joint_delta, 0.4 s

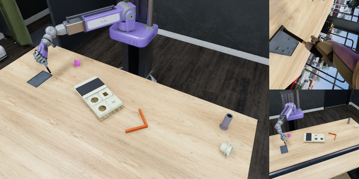R joints 31 89 97 54 -44 -140, 742 -302 139, 73 -49 -48, 52 85 -9, 0, tips 65 96 79, 22 48 89, 5 37 83, -11 35 79, -28 41 74. Torso joints 530. Base. Camera 1430 808 1021, -63 -33 -71, -47 88 1

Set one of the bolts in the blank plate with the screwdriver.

R508513545390452719500t500500502i500498496m500499495r500500497l500500499 B500500500
